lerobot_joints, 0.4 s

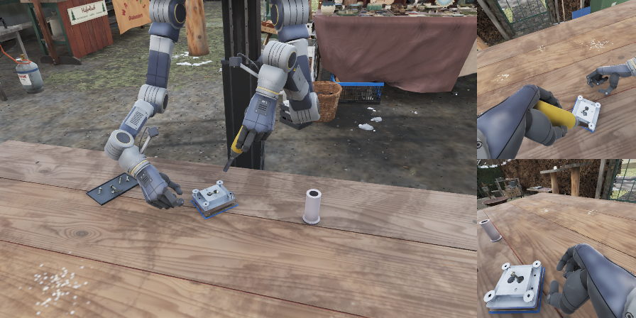R joints 12 31 -24 54 65 -65 -23, 539 -17 54, -34 58 -74, 87 50 0, 11, tips 18 28 106, 17 65 108, 6 44 74, -10 40 66, -22 39 59. L joints 30 28 -33 111 30 -105 32, 455 147 218, -20 -37 -91, -97 -7 25, 24, tips 16 -27 125, 23 -66 125, 7 -65 123, -11 -43 56, -21 -42 51. Torso joints 620. Base. Camera 1216 359 662, -81 -24 -54, -26 96 -4
{"right_j1.pos": 11.7, "right_j2.pos": 31.4, "right_j3.pos": -23.8, "right_j4.pos": 54.1, "right_j5.pos": 65.0, "right_j6.pos": -65.4, "right_j7.pos": -23.4, "right_grip.pos": 12, "right_thumb_x.pos": 17.8, "right_thumb_y.pos": 28.4, "right_thumb_z.pos": 106.3, "right_index_x.pos": 17.4, "right_index_y.pos": 65.4, "right_index_z.pos": 108.1, "right_middle_x.pos": 6.1, "right_middle_y.pos": 43.6, "right_middle_z.pos": 74.2, "right_ring_x.pos": -9.9, "right_ring_y.pos": 40.1, "right_ring_z.pos": 65.9, "right_little_x.pos": -21.6, "right_little_y.pos": 38.9, "right_little_z.pos": 59.1, "left_j1.pos": 30.5, "left_j2.pos": 28.4, "left_j3.pos": -32.8, "left_j4.pos": 111.2, "left_j5.pos": 29.7, "left_j6.pos": -105.2, "left_j7.pos": 31.8, "left_grip.pos": 25, "left_thumb_x.pos": 16.2, "left_thumb_y.pos": -26.8, "left_thumb_z.pos": 124.6, "left_index_x.pos": 23.1, "left_index_y.pos": -65.9, "left_index_z.pos": 124.8, "left_middle_x.pos": 6.6, "left_middle_y.pos": -64.7, "left_middle_z.pos": 122.7, "left_ring_x.pos": -10.7, "left_ring_y.pos": -42.7, "left_ring_z.pos": 55.8, "left_little_x.pos": -21.2, "left_little_y.pos": -41.7, "left_little_z.pos": 51.2, "t1.pos": 620.3, "forward.pos": 0.0, "left.pos": 0.0, "turn_left.pos": 0.0}

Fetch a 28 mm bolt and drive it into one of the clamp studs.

{"right_j1.pos": 11.7, "right_j2.pos": 31.3, "right_j3.pos": -23.8, "right_j4.pos": 54.2, "right_j5.pos": 65.0, "right_j6.pos": -65.4, "right_j7.pos": -23.5, "right_grip.pos": 12, "right_thumb_x.pos": 17.7, "right_thumb_y.pos": 28.9, "right_thumb_z.pos": 106.3, "right_index_x.pos": 17.1, "right_index_y.pos": 65.4, "right_index_z.pos": 108.1, "right_middle_x.pos": 5.8, "right_middle_y.pos": 43.5, "right_middle_z.pos": 73.6, "right_ring_x.pos": -9.9, "right_ring_y.pos": 40.1, "right_ring_z.pos": 66.0, "right_little_x.pos": -21.6, "right_little_y.pos": 38.9, "right_little_z.pos": 59.2, "left_j1.pos": 29.3, "left_j2.pos": 33.8, "left_j3.pos": -40.8, "left_j4.pos": 112.4, "left_j5.pos": 29.5, "left_j6.pos": -101.4, "left_j7.pos": 16.0, "left_grip.pos": 9, "left_thumb_x.pos": 18.2, "left_thumb_y.pos": -53.8, "left_thumb_z.pos": 115.6, "left_index_x.pos": 21.3, "left_index_y.pos": -51.8, "left_index_z.pos": 119.6, "left_middle_x.pos": 5.6, "left_middle_y.pos": -50.7, "left_middle_z.pos": 115.6, "left_ring_x.pos": -10.7, "left_ring_y.pos": -42.7, "left_ring_z.pos": 55.7, "left_little_x.pos": -21.0, "left_little_y.pos": -41.7, "left_little_z.pos": 51.1, "t1.pos": 620.7, "forward.pos": 0.0, "left.pos": 0.0, "turn_left.pos": 0.0}
